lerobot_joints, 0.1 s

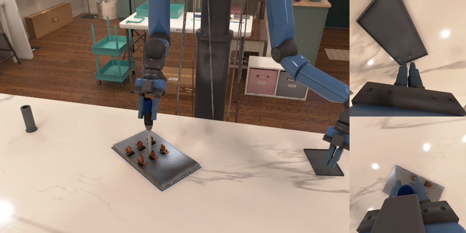R joints -13 -2 112 -6 -79 13, 523 -135 208, 52 1 -85, 0 -100 -2, 35. L joints 48 12 69 19 -79 -82, 422 491 45, 28 -17 -95, 51 86 -1, 9. Torso joints 785. Camera 1369 166 747, -83 -20 -52, -24 97 0
{"right_j1.pos": -13.5, "right_j2.pos": -2.0, "right_j3.pos": 112.0, "right_j4.pos": -6.4, "right_j5.pos": -79.1, "right_j6.pos": 13.2, "right_grip.pos": 37, "left_j1.pos": 48.1, "left_j2.pos": 12.2, "left_j3.pos": 68.8, "left_j4.pos": 19.1, "left_j5.pos": -78.5, "left_j6.pos": -82.2, "left_grip.pos": 10, "t1.pos": 785.1}

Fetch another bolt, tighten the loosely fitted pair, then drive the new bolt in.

{"right_j1.pos": -13.5, "right_j2.pos": -2.1, "right_j3.pos": 112.2, "right_j4.pos": -6.5, "right_j5.pos": -79.3, "right_j6.pos": 13.2, "right_grip.pos": 0, "left_j1.pos": 48.1, "left_j2.pos": 12.0, "left_j3.pos": 68.0, "left_j4.pos": 19.2, "left_j5.pos": -76.9, "left_j6.pos": -82.9, "left_grip.pos": 10, "t1.pos": 785.2}
